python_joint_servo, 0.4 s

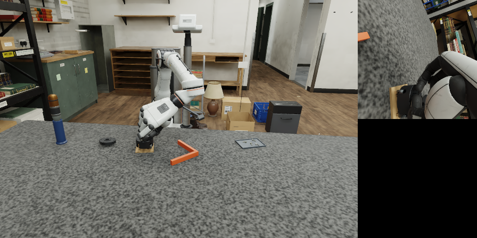R joints -24 16 89 -84 100 29, 610 32 54, -25 -50 -83, 82 -57 9, 0, tips 25 51 154, 27 80 156, 9 64 89, -14 61 79, -31 59 72. Torso joints 180. Base. Camera 1468 259 487, -93 -9 -36, -10 99 1
arm.servo_j([-0.422, 0.278, 1.556, -1.469, 1.748, 0.507])
arm.gripper.move(0.000)
arm.move_thumb(0.025, 0.051, 0.154)
arm.move_index(0.027, 0.080, 0.156)
arm.move_middle(0.009, 0.064, 0.089)
arm.move_ring(-0.014, 0.061, 0.079)
arm.move_little(-0.031, 0.059, 0.072)
torso.move(0.180)
base.move(0.000, 0.000, 0.000)

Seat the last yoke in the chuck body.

arm.servo_j([-0.423, 0.278, 1.558, -1.470, 1.748, 0.508])
arm.move_thumb(0.025, 0.050, 0.154)
arm.move_index(0.026, 0.081, 0.156)
arm.move_middle(0.009, 0.065, 0.089)
arm.move_ring(-0.014, 0.062, 0.079)
arm.move_little(-0.031, 0.059, 0.073)
